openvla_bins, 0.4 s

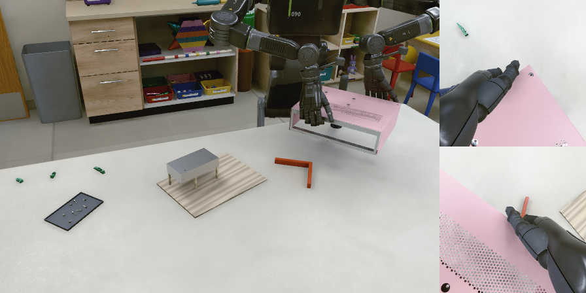R 361 -107 1368, 47 54 70, -32 84 -44, 0, tips 64 96 79, 23 74 100, 5 73 104, -13 68 100, -31 63 86. L 562 -140 1405, -20 96 -20, -56 -28 -78, 0, tips 63 -96 79, 23 -75 100, 5 -73 104, -12 -68 99, -31 -64 87. Base. Camera 792, 0 -85 -52

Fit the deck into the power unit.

74 107 157 129 143 137 0 128 128 128 128 128 128 128 128 128 128 128 128 128 128 128 76 115 143 127 144 138 0 128 128 128 128 128 128 128 128 128 128 128 128 128 128 128 128 128 128
